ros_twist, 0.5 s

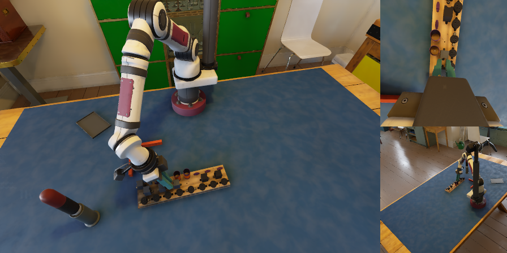R 413 -139 51, 6 29 -96, 100 5 8, 10. Camera 654 -95 614, -63 9 -77, 18 98 -3

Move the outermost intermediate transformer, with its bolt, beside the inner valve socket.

twist: {linear: {x: -0.009, y: -0.036, z: 0.050}, angular: {x: -0.07, y: 0.11, z: -0.59}}
gripper: {position: 0.033}
